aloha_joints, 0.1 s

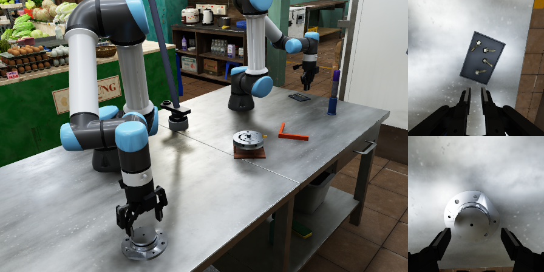R joints -35 15 118 133 90 -32, 544 -589 66, -1 0 -100, 5 100 0, 84. L joints -75 -4 135 132 90 -75, 287 739 86, 0 0 -100, 0 100 0, 19. Camera 1184 -959 673, -65 62 -43, 70 71 -4
[-1.305, -0.062, 2.359, 2.296, 1.571, -1.302, 0.23, -0.604, 0.263, 2.058, 2.320, 1.569, -0.554, 0.99]

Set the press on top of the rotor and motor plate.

[-1.305, -0.062, 2.359, 2.296, 1.571, -1.301, 0.23, -0.614, 0.266, 2.054, 2.320, 1.572, -0.564, 0.99]
